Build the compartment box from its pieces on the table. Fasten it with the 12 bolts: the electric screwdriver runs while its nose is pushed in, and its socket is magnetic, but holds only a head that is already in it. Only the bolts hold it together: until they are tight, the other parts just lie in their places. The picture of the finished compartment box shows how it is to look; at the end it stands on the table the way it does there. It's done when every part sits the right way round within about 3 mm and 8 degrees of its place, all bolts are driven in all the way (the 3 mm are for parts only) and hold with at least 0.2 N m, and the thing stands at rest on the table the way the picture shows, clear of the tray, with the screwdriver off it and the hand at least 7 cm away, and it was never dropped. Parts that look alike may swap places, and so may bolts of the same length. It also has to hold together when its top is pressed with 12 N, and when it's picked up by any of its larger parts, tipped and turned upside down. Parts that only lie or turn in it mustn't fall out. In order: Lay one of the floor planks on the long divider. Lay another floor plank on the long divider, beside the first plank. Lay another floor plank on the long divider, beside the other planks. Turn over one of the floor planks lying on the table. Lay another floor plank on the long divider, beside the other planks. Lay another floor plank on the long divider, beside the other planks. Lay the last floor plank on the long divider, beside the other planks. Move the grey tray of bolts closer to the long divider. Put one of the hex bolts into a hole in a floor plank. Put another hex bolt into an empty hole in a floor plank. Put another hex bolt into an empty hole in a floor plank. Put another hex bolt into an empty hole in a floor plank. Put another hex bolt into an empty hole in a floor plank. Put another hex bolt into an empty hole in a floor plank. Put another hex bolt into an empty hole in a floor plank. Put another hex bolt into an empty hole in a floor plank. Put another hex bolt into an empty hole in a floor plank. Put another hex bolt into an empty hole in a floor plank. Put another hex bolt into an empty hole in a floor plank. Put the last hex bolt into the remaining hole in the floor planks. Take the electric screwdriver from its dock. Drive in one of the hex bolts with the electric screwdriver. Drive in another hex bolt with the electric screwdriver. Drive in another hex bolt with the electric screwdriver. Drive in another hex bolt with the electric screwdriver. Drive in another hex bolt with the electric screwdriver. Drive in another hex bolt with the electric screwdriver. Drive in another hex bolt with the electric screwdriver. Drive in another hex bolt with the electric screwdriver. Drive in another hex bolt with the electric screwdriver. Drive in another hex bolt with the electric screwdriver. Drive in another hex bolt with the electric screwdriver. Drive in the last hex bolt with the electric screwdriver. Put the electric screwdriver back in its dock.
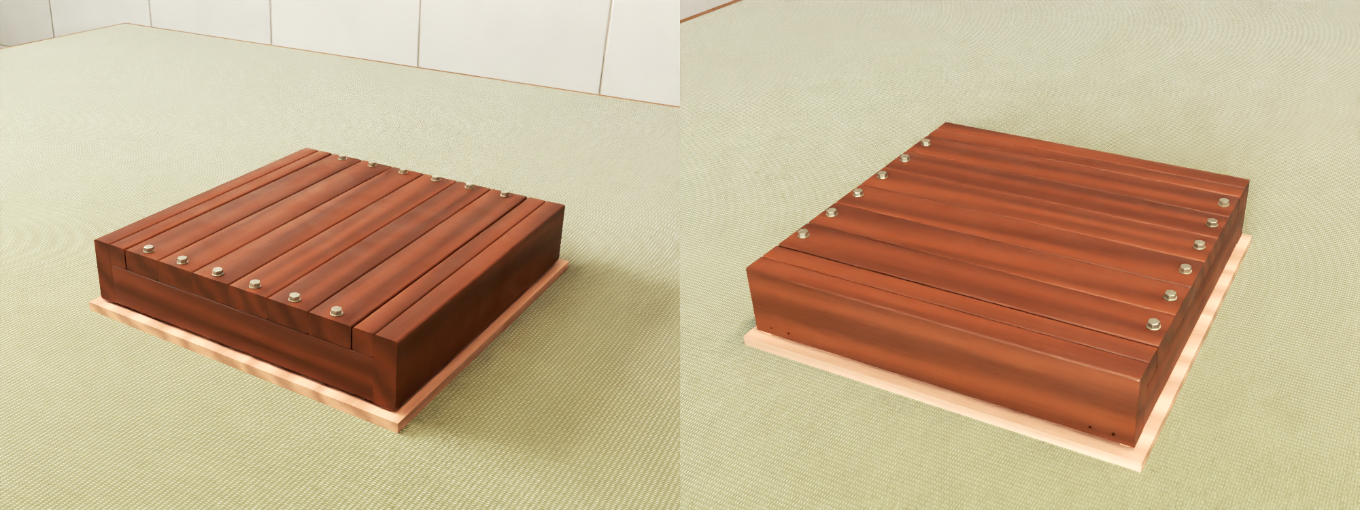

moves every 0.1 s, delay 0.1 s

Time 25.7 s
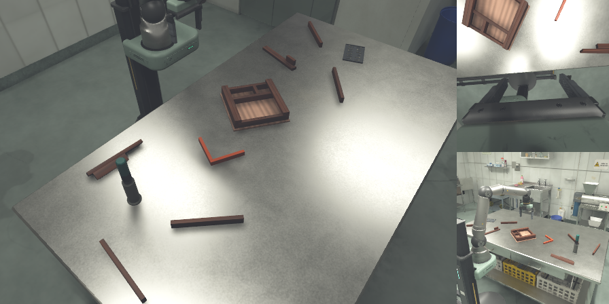C549 R465653518500600500436500423110e426586600

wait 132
R500498500
R502491501
R506487505
R517496514500502500500
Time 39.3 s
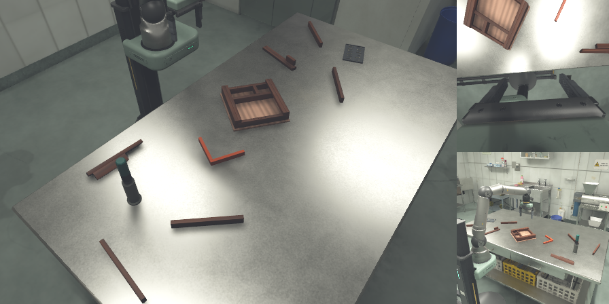C549 R466650519500600500436500423110e426586600

R528509521500503500500
R534518526500503500500
R536521528500503500495
R537523529500503500500
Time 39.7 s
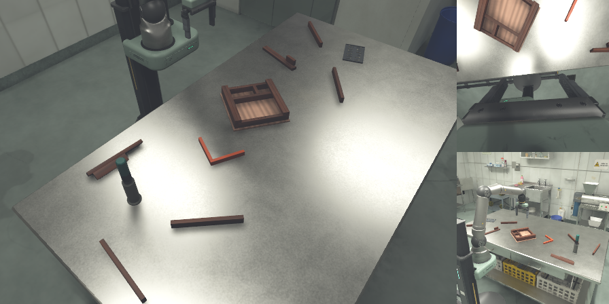C549 R480656530500600500432500426105e427586603

R537524529500503500500
R536524528500503500500
R536523528500503499500
R536522528500503499500
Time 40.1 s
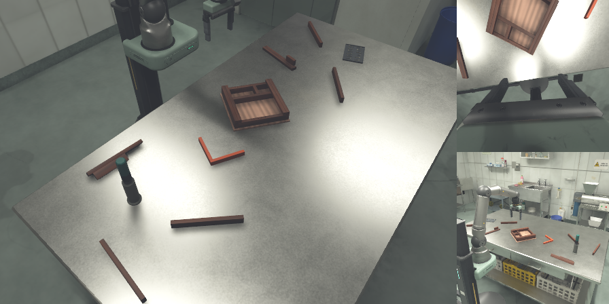C549 R495665541500600499429499429105e431586603

R535522529500503500495
R535523528500503500500
R536523528500503500500
R536522528501503499500
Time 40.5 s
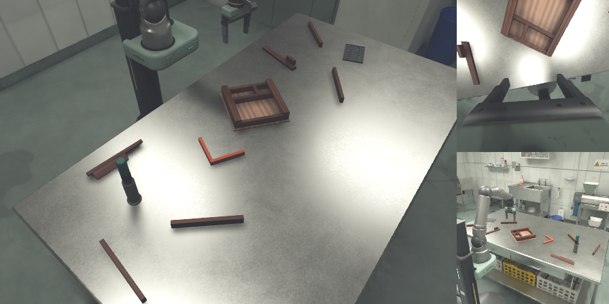C549 R510676554500600499426499433100e437588601

R536522528500503499500
R536522527500503500500
R537522528500503500495
R536523528500503499500
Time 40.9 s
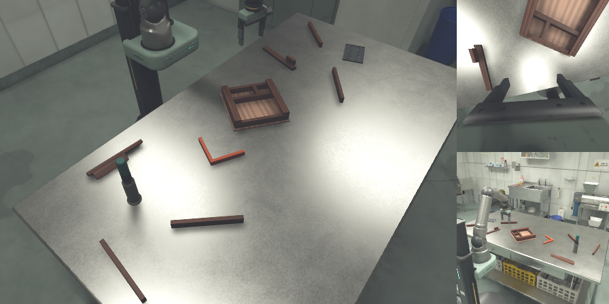C549 R527685566499600499423499436099e448592598

R536523529500503499500
R536522528500503500500
R536522527500503500495
R536523528500503499500
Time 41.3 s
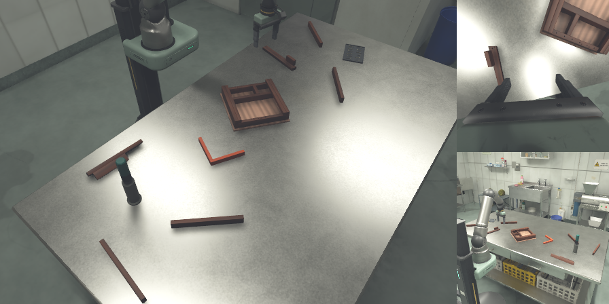C549 R545697580500600499420499441090e465600597

R536523529500503499500
R535522528500503500500
R533521525500502500500
R525517520500502499500
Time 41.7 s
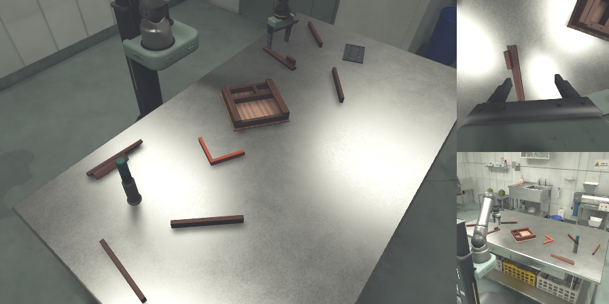C549 R559706591499600499417499444090e476607599

R517512514
R508506506
hold
R500499500
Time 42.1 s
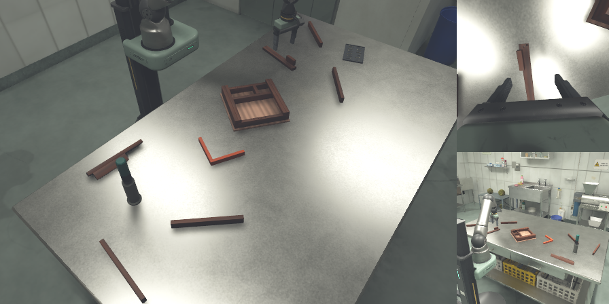C549 R565710596500600499416500445090e483613601

hold
hold
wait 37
R500501500
R501510497
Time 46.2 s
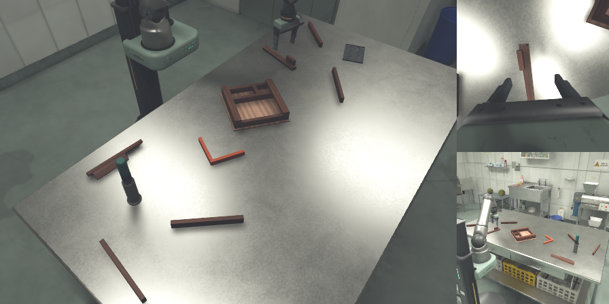C549 R565710596501600499416500445090e483613601

R503520494
R505525491
R504526491e510515490
R503522494
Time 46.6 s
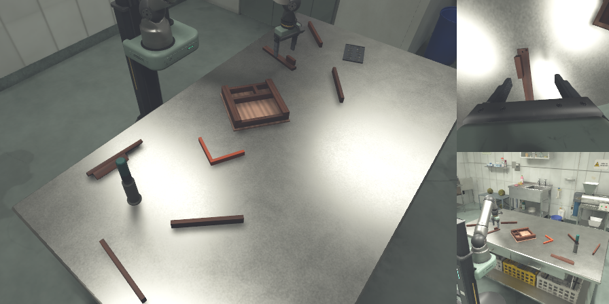C549 R566718593500600499417500445090e486617600

R501516497
R497509498
R494503496
R493497495
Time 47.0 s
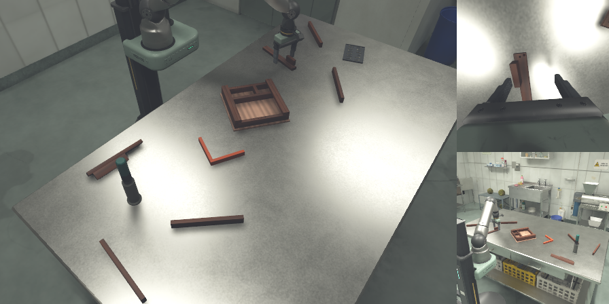C549 R565725591501600499417500445090e487620597

R492495494
R490495493
R489495493
R490496493
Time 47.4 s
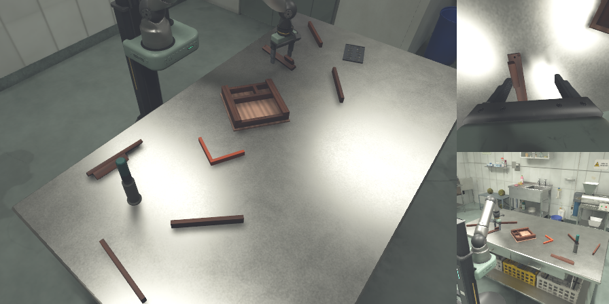C549 R561722588501600499416500445090e484616596

R489498493
R489499493
R489501493
R490503493
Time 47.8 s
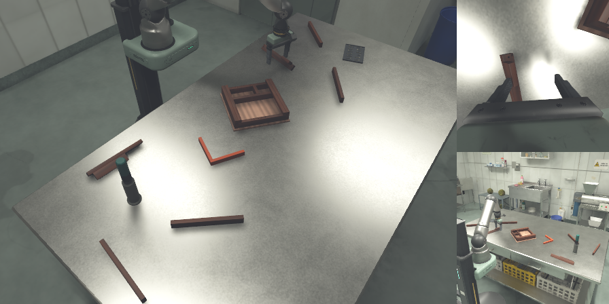C549 R557722586501600499417500445090e482614595

R490502493
R494495497500500501500
R498486503499500502489
R502485515496500506500
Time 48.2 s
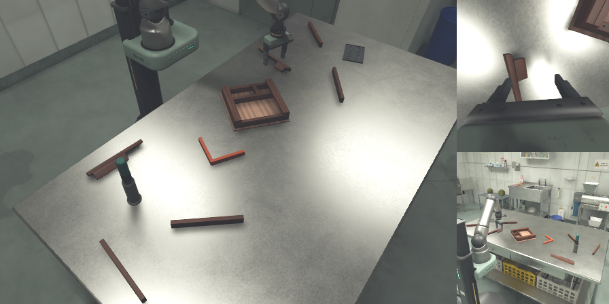C549 R554721584500600499416499445090e479612594

R503489526493500510487
R505494536491500514500
R505497539490500516489
R506500540490500515500
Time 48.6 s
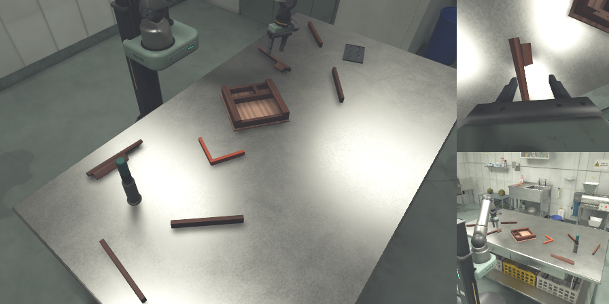C549 R555716596483598488418480446055e484614604

R505500537490500514495
R504499529492500512500
R503500521494500509500
R501500511
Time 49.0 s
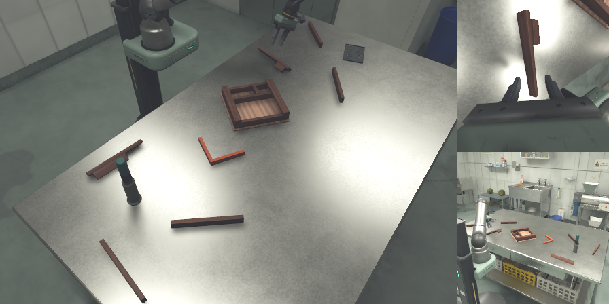C549 R558716610465590476424457451050e495625617

hold
hold
hold
hold
hold
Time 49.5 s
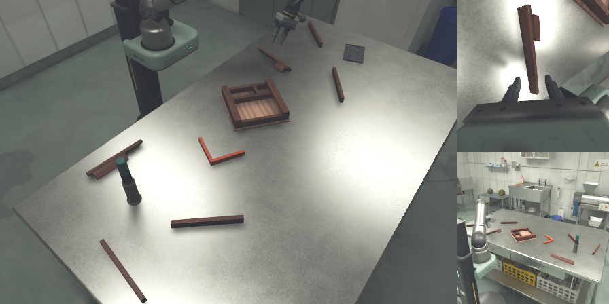C549 R558716612463589474425455451050e497628619

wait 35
R500500500500500500495
R500506496
R498515491500499500493
R496522488
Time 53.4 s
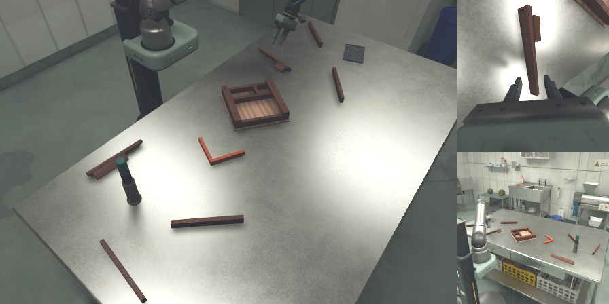C549 R558718611463589474425455451038e497628619

R496524487500499500500
R497521488
R496514492
R496509496
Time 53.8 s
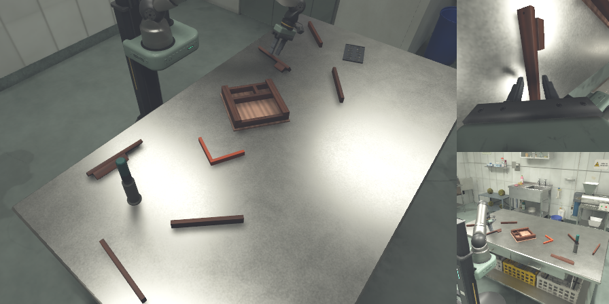C549 R556727606463589474426455450038e499631616

R497508498
R497507498
R496504498
R497502497
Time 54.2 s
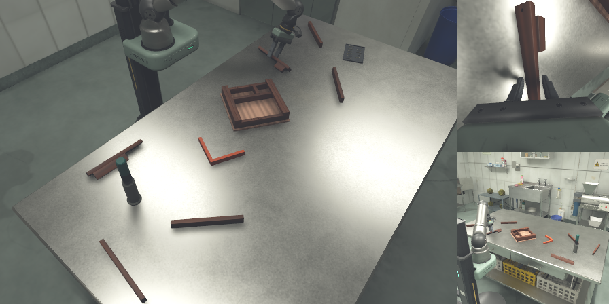C549 R554731605463589474426455450038e499631616

R497502497
R497503497
hold
R498502498499500501491
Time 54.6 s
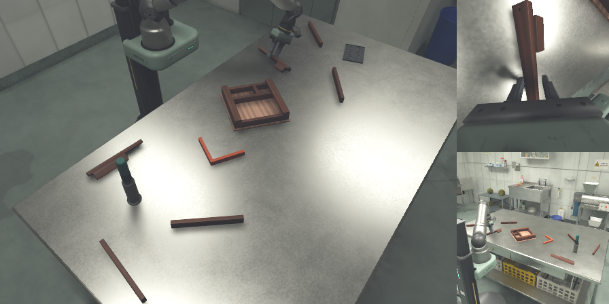C549 R554731604464590474426456450038e498630615

hold
hold
R500501500
R500501500500500500490
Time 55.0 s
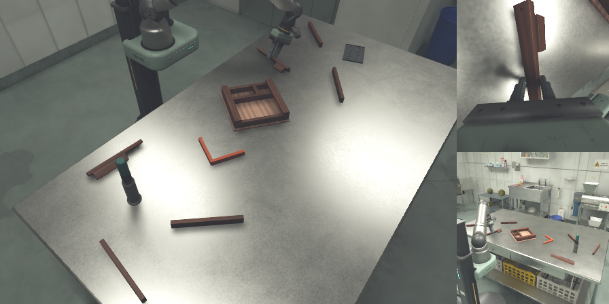C549 R553731604463589474426455450030e498631615

R500501500500500500490
R500501500500500500490
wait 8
R500499500
R500491500
R500480500
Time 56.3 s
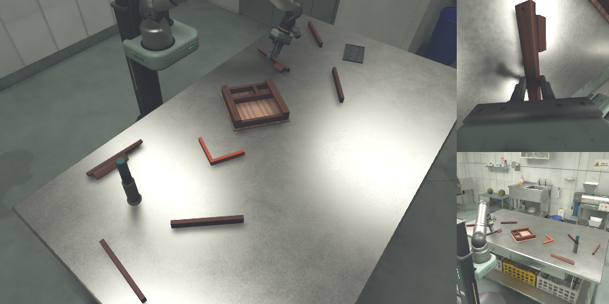C549 R553731604463589474426454450029e498631615

R500476500
R500479501
R500488501
hold
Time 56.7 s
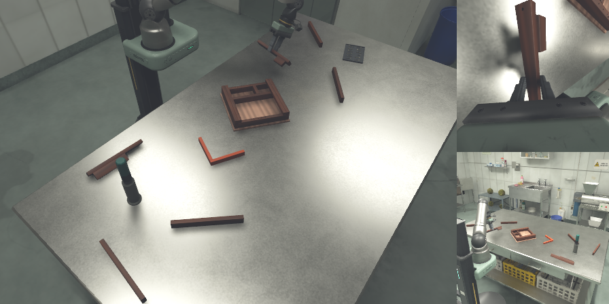C549 R553721604463589474426455450029e496626615

hold
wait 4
R500499499500499500500
R499495495501496499500
R497490489502491498500e489485490
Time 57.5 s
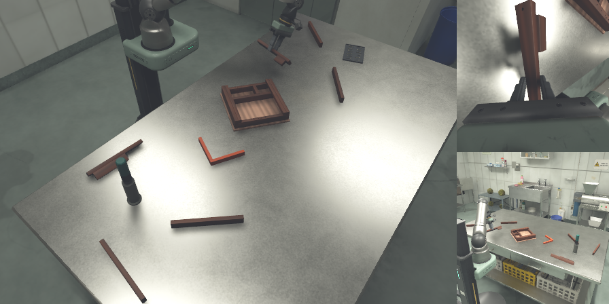C549 R553721604464589473427455449029e495626616

R494490477505481496500
R491493467509472494500
R489494462511468494500
R488494461512466495500
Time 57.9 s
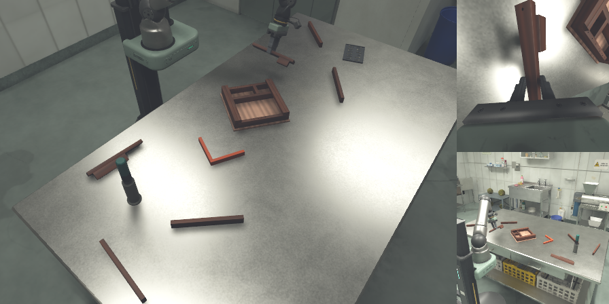C549 R550717592479594473446466423029e487616608

R487495460512465496500
R486495460513465498500
R486494461513465500500
R485494461513465502500
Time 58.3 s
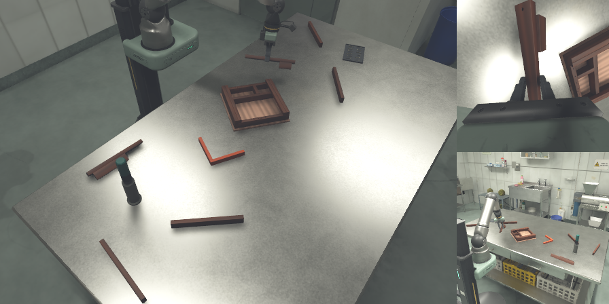C549 R544715575495599485493485401029e474607593

R484493461513464504500
R483494460512464506500
R482494460511464507500
R482493460510464508500
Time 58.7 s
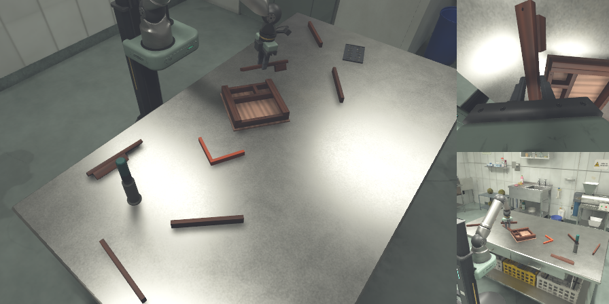C549 R537712558491600501546505411029e465609576

R481493458509464510500
R481493458507464512500e501523475
R482494458505465512500
R483494457504466512500
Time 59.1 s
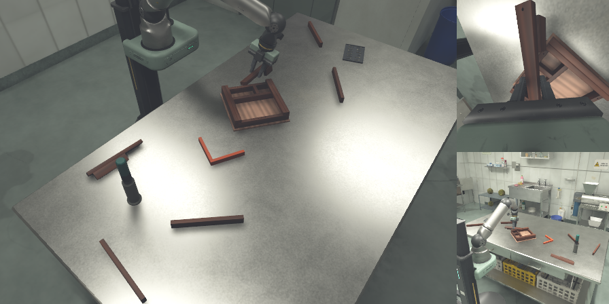C549 R528709539473596504583525449029e463618564

R483493457502466513500
R483493458500466513500
R485496462498469511500
R487501466498474509500
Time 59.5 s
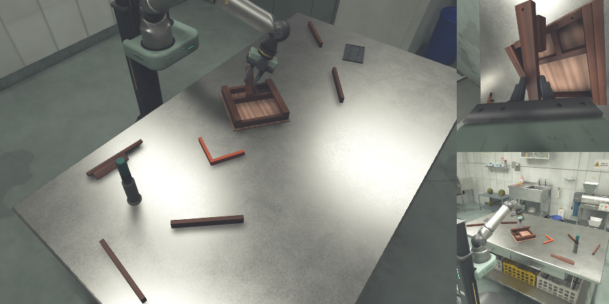C549 R521706521457590489590543496029e466625559

R492509478498483506500
R497515491499492503500
R500511498
R500504500
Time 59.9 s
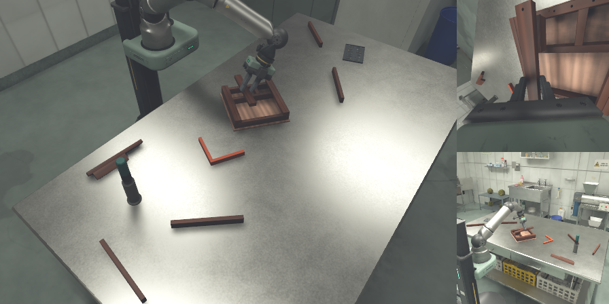C549 R518710513453586478585550514029e466627558

hold
hold
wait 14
R500502500
R500506499
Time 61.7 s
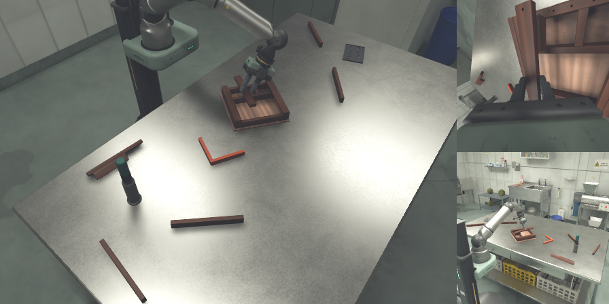C549 R518711513453586478586550514029e466628557

R500508499
R500509499
R499507500500500499500
R499504502
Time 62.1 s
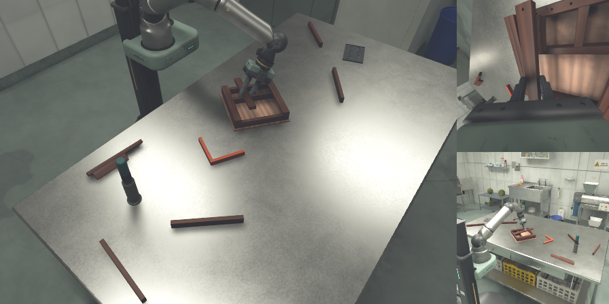C549 R518714512453586478586550514029e467629557

R499501502
R500502501502500501500
R500503500504500501500
R501503500504499501500
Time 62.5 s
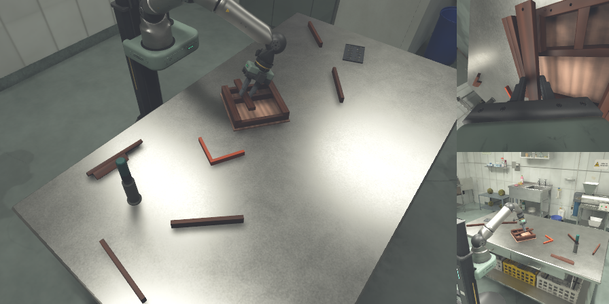C549 R517715513454586479586549514029e467629556

R500503500503500501500
R500504500504500501500
R500504499504500501500
R500504499503500501500
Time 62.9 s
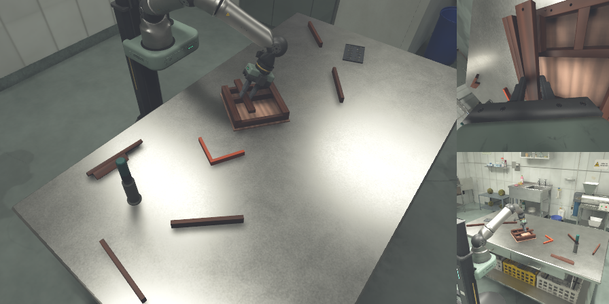C549 R517717512453587483585550517029e468632555

R500504499503500501500
R500505499
R500506499501500500500
R501507499
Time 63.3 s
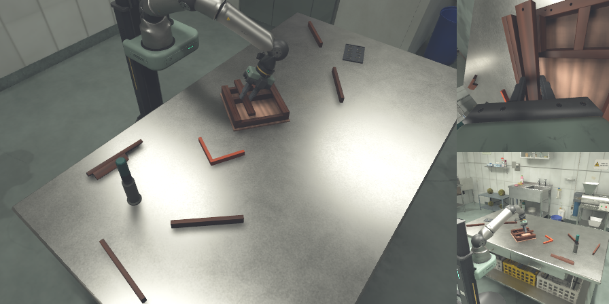C549 R517719512452587487584550519029e468635554

R500509499501500500500
R500510499
R500509499
R500506500
